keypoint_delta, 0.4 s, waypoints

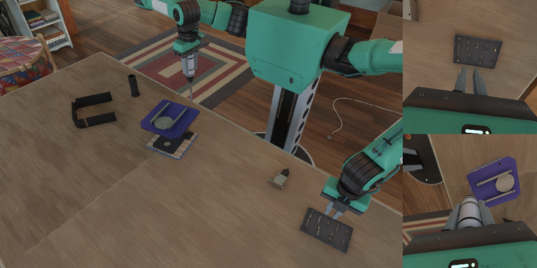R -53 567 921, -1 100 1, -66 0 -75, 36. L 374 762 431, -4 100 3, 82 5 -57, 14. Base. Camera 883, -1 70 71, 100 2 0

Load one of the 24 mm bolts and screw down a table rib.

R500499501493499492507500507 L500530492505499495512502487 B500500500
